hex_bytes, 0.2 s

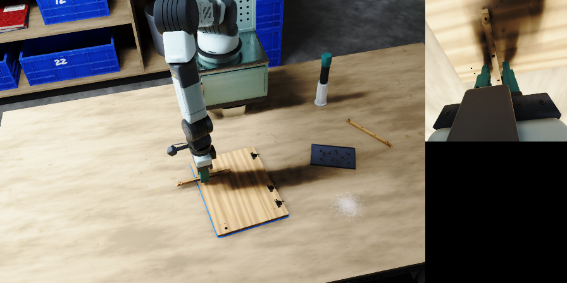R -104 1144 973, 0 100 0, 28 0 -96, 26. Camera 1173, -5 71 70, 100 6 0

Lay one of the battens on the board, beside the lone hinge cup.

800800800800800800FFF
